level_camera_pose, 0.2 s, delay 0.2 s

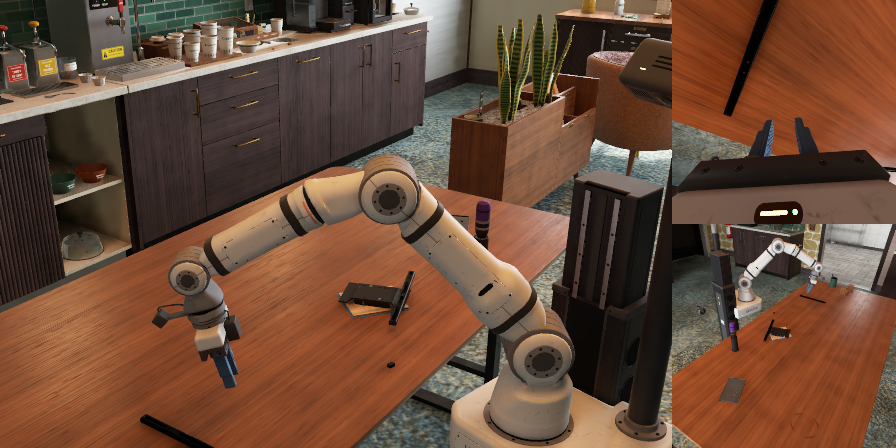R -197 815 1219, 25 97 1, -3 0 100, 30. Base. Camera 930, 0 39 92, 100 0 0
R451704555525597501497500600030 B500500500

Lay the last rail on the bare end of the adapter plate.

R442705544531594488537500593030
